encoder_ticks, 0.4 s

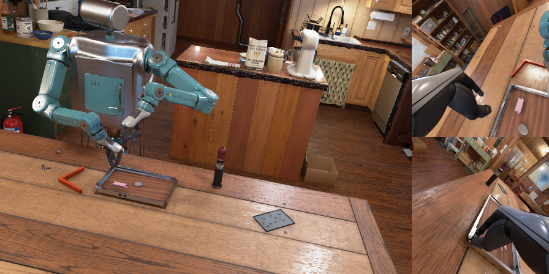R joints 45 3 -71 88 48 -61 -17, 348 141 47, -1 2 -100, 6 100 2, 0, tips 15 36 125, 16 54 126, 7 45 64. L joints 51 62 -38 121 67 -72 17, 471 256 244, 0 0 -100, -86 51 0, 15, tips 15 -26 125, 15 -68 125, 6 -43 74. Torso joints 320. Base. Camera 1674 671 911, -89 -9 -44, -16 98 12
2558,2080,1240,3047,2596,1353,1859,0,15,36,125,16,54,126,7,45,64,2625,2753,1614,3422,2806,1224,2239,15,15,-26,125,15,-68,125,6,-43,74,320,0,0,2048

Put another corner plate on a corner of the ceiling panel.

2557,2088,1243,3051,2605,1354,1854,0,16,44,123,17,48,124,7,45,64,2625,2753,1614,3422,2805,1223,2240,15,15,-27,124,15,-67,125,6,-43,74,320,0,0,2048
